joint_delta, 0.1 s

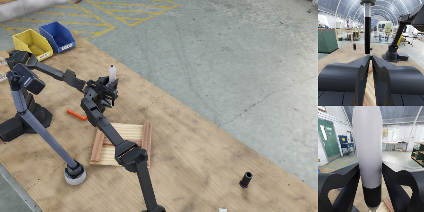R joints 85 24 53 -85 73 -106, 298 44 437, 98 22 -2, 22 -97 4, 32. L joints 48 -6 123 116 42 53, 275 49 276, 8 -99 -9, -100 -8 -1, 2. Camera -453 -778 1339, 59 43 -69, 66 -74 10

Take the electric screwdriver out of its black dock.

R501500499500500500490 L500500501501503500498
